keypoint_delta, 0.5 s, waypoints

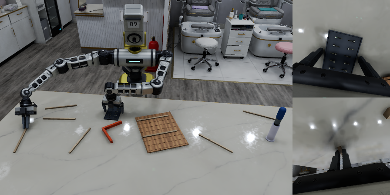R -735 923 1026, 7 74 -67, 100 -1 10, 9. L -215 927 1193, 3 98 19, 99 0 -13, 110. Base. Camera 940, 0 57 82, 100 0 0

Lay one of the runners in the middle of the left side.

R513458498508499501491499499 L501460501506498498496503481 B500500500
